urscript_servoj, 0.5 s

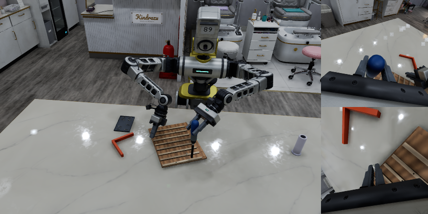R joints 112 42 -125 110 -110 72 -1, 499 -245 61, 39 -27 -88, -86 24 -46, 6. L joints 106 20 -101 72 -79 32 6, 642 -39 244, 57 -63 -53, -74 -67 0, 34. Torso joints 283. Base. Camera 1492 -57 940, -82 -12 -57, -15 99 0
servoj([1.9624, 0.7376, -2.1772, 1.9130, -1.9177, 1.2563, -0.0238]) # right
rq_move(241) # right
servoj([1.8500, 0.3406, -1.7621, 1.2563, -1.3826, 0.5540, 0.1071]) # left
rq_move(176) # left
set_torso([0.283])
set_base([0.000, 0.000, 0.0000])

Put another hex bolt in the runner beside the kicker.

servoj([1.9751, 0.6643, -2.2027, 1.8543, -1.9176, 1.0791, -0.6320]) # right
rq_move(255) # right
servoj([1.8540, 0.3414, -1.7598, 1.2566, -1.3800, 0.5582, 0.1063]) # left
rq_move(254) # left
set_torso([0.281])
